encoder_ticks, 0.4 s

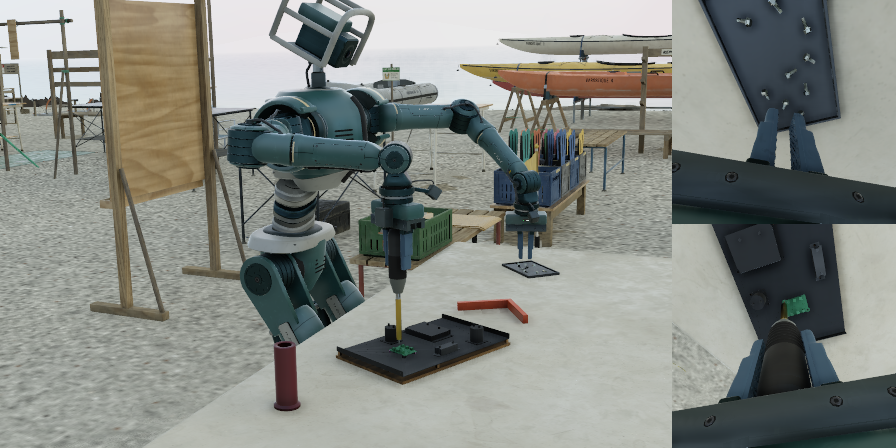R joints 100 76 -104 94 -88 85 -46, 432 -453 960, 0 1 -100, 89 -46 0, 36. L joints 91 47 -126 81 -85 58 -42, 491 344 795, -2 7 -100, -97 -25 0, 14. Torso joints 406. Base. Camera 1062 -1982 1379, -44 88 -20, 90 44 -3
3187,2918,861,3122,1049,3014,1528,36,3083,2578,610,2966,1075,2708,1569,14,406,0,0,2048

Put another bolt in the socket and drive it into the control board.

3189,2919,862,3122,1049,3017,1528,0,3071,2566,615,2960,1075,2697,1577,10,406,0,0,2048
